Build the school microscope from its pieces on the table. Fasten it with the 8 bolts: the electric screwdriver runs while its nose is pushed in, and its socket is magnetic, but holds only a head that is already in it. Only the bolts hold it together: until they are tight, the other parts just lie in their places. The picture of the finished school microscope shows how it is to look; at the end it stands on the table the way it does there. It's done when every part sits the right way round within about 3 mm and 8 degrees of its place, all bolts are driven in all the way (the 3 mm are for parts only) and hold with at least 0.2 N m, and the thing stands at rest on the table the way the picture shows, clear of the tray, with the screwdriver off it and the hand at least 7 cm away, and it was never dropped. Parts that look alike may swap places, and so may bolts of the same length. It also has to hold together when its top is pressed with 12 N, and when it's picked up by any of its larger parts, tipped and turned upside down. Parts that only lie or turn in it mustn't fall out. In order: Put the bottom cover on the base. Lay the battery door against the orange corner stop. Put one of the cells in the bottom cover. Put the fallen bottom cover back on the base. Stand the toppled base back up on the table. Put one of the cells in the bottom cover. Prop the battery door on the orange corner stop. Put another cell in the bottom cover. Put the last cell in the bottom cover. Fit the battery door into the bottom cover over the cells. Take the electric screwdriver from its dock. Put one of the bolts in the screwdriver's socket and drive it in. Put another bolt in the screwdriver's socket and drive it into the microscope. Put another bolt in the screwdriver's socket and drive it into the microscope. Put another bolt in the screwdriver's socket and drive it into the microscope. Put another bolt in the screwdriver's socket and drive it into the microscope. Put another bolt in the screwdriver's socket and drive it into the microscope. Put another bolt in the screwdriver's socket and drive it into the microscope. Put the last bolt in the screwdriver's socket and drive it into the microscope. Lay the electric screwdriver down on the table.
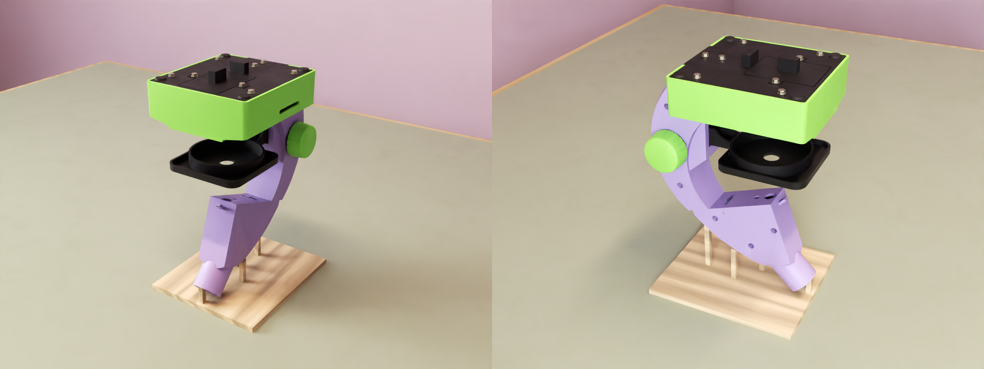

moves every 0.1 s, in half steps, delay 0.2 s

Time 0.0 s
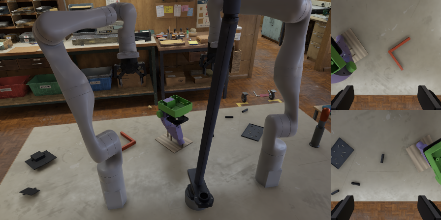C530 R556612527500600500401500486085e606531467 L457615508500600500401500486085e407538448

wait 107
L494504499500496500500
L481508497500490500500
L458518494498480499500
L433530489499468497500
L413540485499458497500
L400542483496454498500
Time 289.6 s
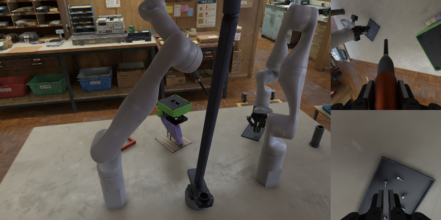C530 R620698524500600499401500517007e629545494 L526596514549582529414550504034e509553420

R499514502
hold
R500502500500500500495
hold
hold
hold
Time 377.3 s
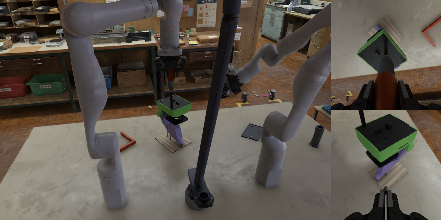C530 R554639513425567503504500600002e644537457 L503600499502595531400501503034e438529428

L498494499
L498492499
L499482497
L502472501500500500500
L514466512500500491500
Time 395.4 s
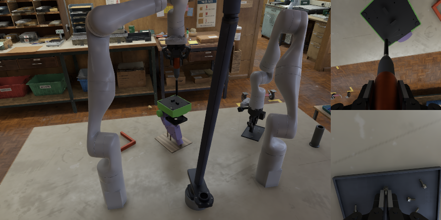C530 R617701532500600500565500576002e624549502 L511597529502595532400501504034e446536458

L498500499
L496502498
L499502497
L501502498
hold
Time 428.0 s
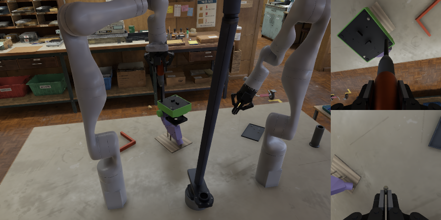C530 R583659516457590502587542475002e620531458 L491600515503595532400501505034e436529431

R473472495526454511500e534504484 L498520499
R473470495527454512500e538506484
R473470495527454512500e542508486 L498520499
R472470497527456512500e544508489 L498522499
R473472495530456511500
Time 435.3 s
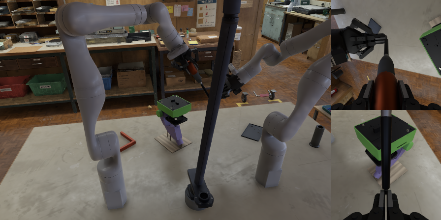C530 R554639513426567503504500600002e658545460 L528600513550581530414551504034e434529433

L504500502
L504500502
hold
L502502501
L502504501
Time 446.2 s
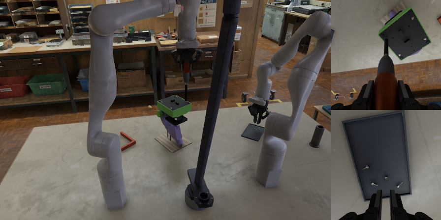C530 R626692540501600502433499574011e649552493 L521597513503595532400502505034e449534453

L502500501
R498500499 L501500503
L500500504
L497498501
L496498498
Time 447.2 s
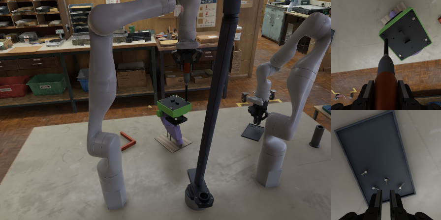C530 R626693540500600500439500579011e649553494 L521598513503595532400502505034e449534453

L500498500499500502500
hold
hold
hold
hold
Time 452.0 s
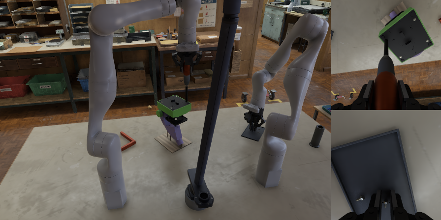C530 R620701535500600500436500577011e645555500 L521600513503595532400502505034e449534453

L500518500
hold
hold
L500518500
L500520500
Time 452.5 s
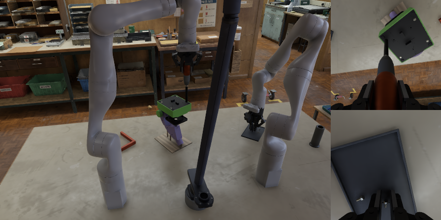C530 R620701535500600500436500577011e645555500 L521600513503595533400501504034e449534453

hold
hold
hold
hold
hold
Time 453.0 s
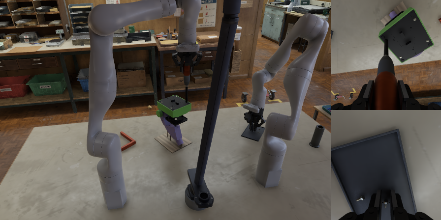C530 R620701535500600500436500577011e645555500 L521600513503594533400501505034e449534453

hold
hold
hold
hold
hold
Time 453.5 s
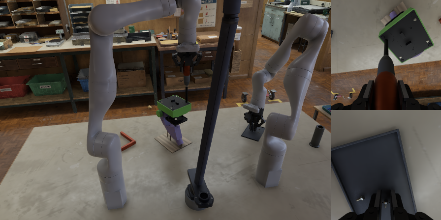C530 R620701535500600500436500577011e645555500 L521600513503595533400501504034e449534453

hold
hold
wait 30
R501496498 L499514502497498501500
R500484500 L499508502497496501500
R504474505500490500497 L499502502499494502500
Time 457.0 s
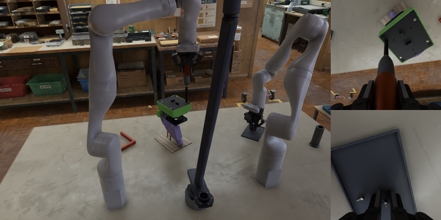C530 R620701535500600500436500576011e645555500 L521600513503594533400501504034e449534453

R511472508500470500500 L500498500499494502500
R519478508500454500500 L500496500499496502500
R519482510500448500500 L499494502
R519486510500446500500 L500488500
R520486509500448500500 L500478500
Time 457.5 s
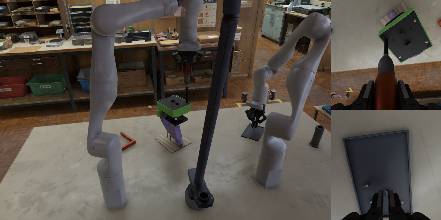C530 R622695536500600500419500558007e651554494 L522599513501595532400501500034e450534454

R520488509500448500500 L502466501502500496500
R519488510500448500500 L501458503502500492500
R516492508498450499500 L502462505500500482500
R512500507498456499500 L507482504499502472500
R508506502500462500500 L509504505500504466500
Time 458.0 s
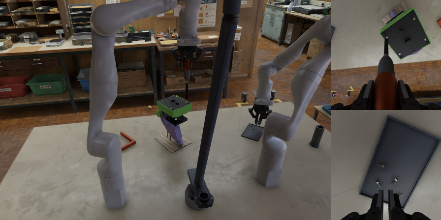C530 R628691538500600500401500512007e661558490 L522592513505594533400505500034e448534452

R505506503500468500500 L509510500501504464500
R502506501500476500500 L510508498500502466500
R499506502501482498500 L510510498499502468500
R500506500500488500500 L507510499498502470500
R500502500500494500500 L506508501499502472500
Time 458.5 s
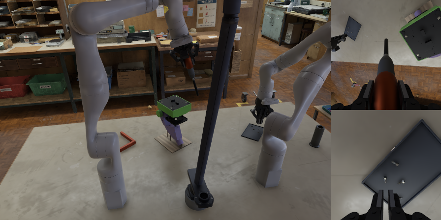C530 R629692539500600500402500482007e665562491 L524593514533589532406534503034e437530437

L506504501498502478500
L502502501499502488500
hold
L500500500
hold
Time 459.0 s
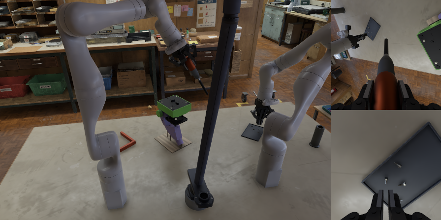C530 R629693539500600499403500478007e665562491 L526595514549582530414550504034e436529429

hold
hold
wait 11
R500504500500498500500
R498514499
R498524499500496500500
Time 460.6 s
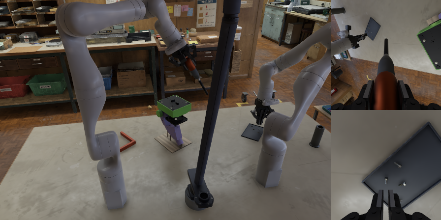C530 R629693539500600500403500478007e665563491 L526595514549582530414550504034e436529429

R498532499
R498532499500498500500
R498526499500498500500
R502514501
hold
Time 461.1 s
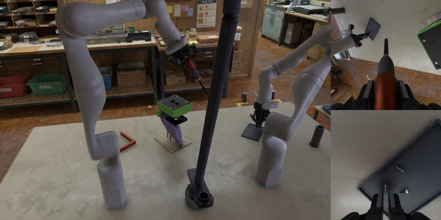C530 R629700539500600499403500475007e666567496 L526595514549582530414550504034e436529429

hold
R500502500500500500495
hold
R500504500500500500495
hold
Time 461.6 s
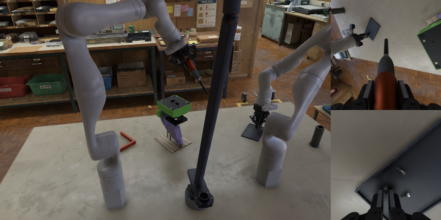C530 R629701539500600500403500474002e666567496 L526595514549582530414550504034e436529429

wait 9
R500502500
R503492499
R501476498
R490448497
R475430491499506502500
R457428484498528512500 L500498500501500498500
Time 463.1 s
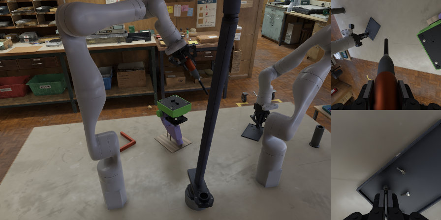C530 R629698539500600500403500475002e665563493 L526595514549582530414550504034e436529429

R441436475496552525500
R431440472494560528500
R426442472492556528500
R429444471490552527500
R433446469489550526500
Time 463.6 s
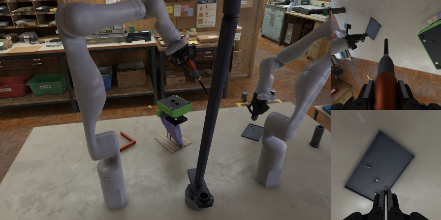C530 R615679533485599500402485511002e662553479 L526595514550581530414551504034e436529429

R432444471486550526500
R432444471483550527500
R432444471481548526500
R430444470481548526500
R427444470479546527500
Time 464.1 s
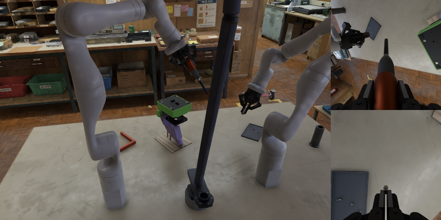C530 R596664525464593501423469556002e658546466 L526595514550581530414551504034e436529429

R428444473476544528500
R427444475474544527500
R426446472472544528500
R429448471470542527500
R430448474470540527500e485490476
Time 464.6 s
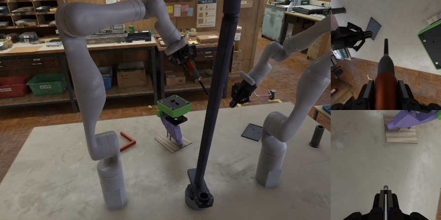C530 R577649518445583503461471588002e653541456 L526595514550581530414551504034e436529429

R427460479468538526500
R428476487468534526500
R440488493473526522500
R460496499484518514500
R478498502492510507500
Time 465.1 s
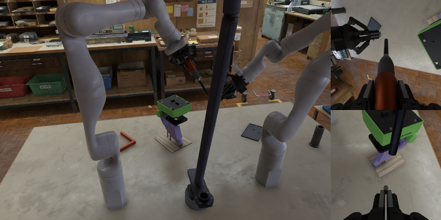C530 R558639513428570502498494600002e651540456 L526595514550581531414551504034e436529429

hold
hold
hold
hold
hold
hold
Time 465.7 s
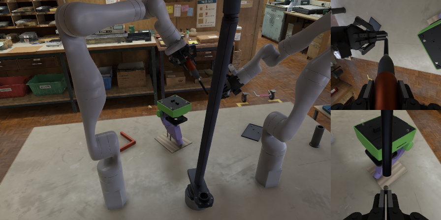C530 R554639513426567503504500600002e651540458 L526595514550581530414551504034e436529429

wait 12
L500500500
L503506499
L505514498
L508518498
L510518498
R500498500 L508514498
L504508500
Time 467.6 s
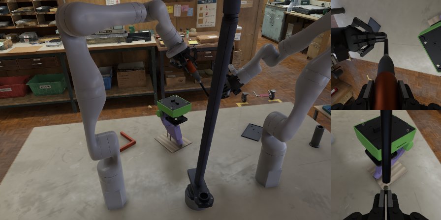C530 R554639513426567503504500600002e651540458 L527599513550581530414551504034e435529430

hold
L499500502
hold
L498502499
L499502497
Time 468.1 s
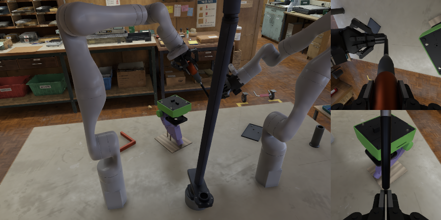C530 R554639513426567503504500600002e651540458 L528600514550581530414551504034e435529431

L500500496
L502498496
hold
L504498502
hold
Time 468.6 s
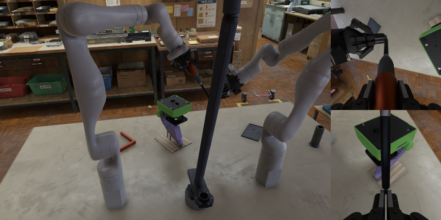C530 R554639513426567503504500600002e651540458 L528600513550581531414551504034e436529430

L501502503
hold
L501504498
L502506496
hold
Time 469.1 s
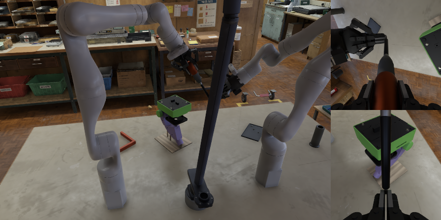C530 R554639513426567503504500600002e651540458 L528600513550581530414551504034e435529431

hold
hold
L503502499
hold
hold
hold
